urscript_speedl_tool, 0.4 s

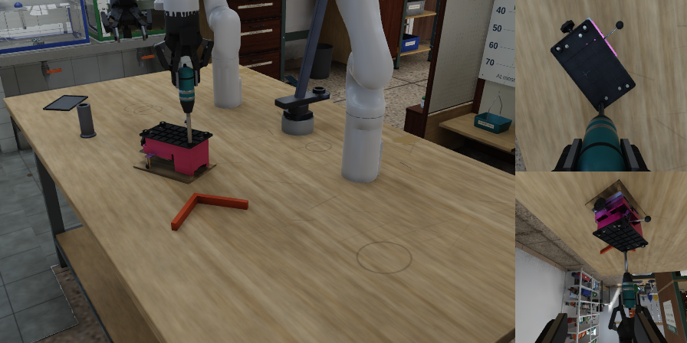R -342 273 1350, 28 50 -82, 95 0 33, 62. L -165 317 1100, -1 100 0, 92 1 38, 36. Camera 586, 0 46 89, 100 0 0

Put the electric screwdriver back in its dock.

speedl(in_tool([0.000, 0.000, 0.000, 0.00, 0.00, 0.00]), a=5) # right
rq_move(70) # right
speedl(in_tool([0.024, -0.009, -0.065, 0.00, 0.05, 0.01]), a=5) # left
rq_move(176) # left
